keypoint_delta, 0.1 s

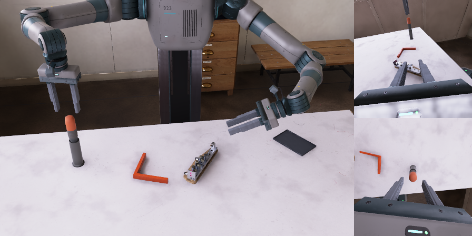R -394 773 1179, 1 100 4, -99 0 14, 64. L 196 880 1204, -91 41 -3, -4 0 100, 40. Base. Camera 1032, 0 57 82, 100 1 0

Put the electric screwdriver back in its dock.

done
